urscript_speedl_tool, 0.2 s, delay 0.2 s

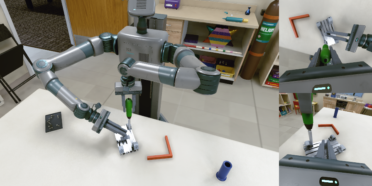R -79 828 680, 87 45 -21, -24 1 -97, 10. L -52 705 740, -1 100 0, -100 -1 -9, 36. Base. Camera 889, 0 63 78, 100 -1 0

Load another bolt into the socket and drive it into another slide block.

speedl(in_tool([0.000, 0.000, 0.000, 0.00, 0.00, 0.00]), a=5) # right
rq_move(236) # right
speedl(in_tool([0.000, 0.004, -0.108, 0.00, 0.00, 0.00]), a=5) # left
rq_move(202) # left
set_base([0.000, 0.000, 0.00])
